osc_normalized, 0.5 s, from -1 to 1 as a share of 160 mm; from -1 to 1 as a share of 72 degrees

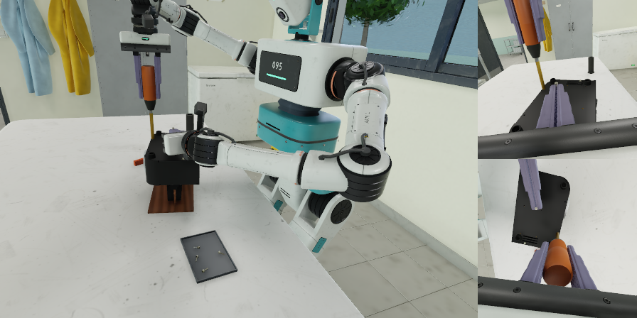R 497 -140 1073, 0 0 -100, 96 -26 0, 36. L 454 -45 976, 0 -98 -19, -100 0 0, 2. Base. Camera 676 717 1257, -46 -79 -41, -88 48 6

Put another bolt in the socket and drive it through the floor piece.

[0.003, -0.003, -0.003, 0.000, 0.000, 0.000, 0.99, 0.000, 0.000, 0.000, 0.000, 0.000, 0.000, 1.00, 0.000, 0.000, 0.000]
